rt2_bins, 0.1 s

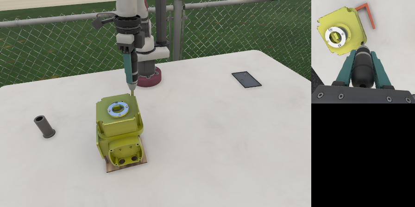R 385 -104 271, -1 -6 -100, -91 42 -1, 35. Camera 866 -125 561, -74 15 -65, 22 97 -4

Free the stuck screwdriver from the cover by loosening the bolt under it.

0 129 127 128 129 131 127 176
